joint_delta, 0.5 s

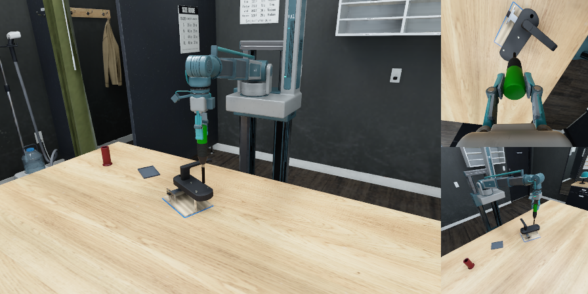R joints -12 98 144 140 0 -98 -94, 773 150 1051, 0 0 -100, -96 -26 0, 37. Torso joints 690. Base. Camera 1584 741 1378, -79 -50 -35, -53 85 -2

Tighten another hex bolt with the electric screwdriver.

R487498502502500501513483 B500500500
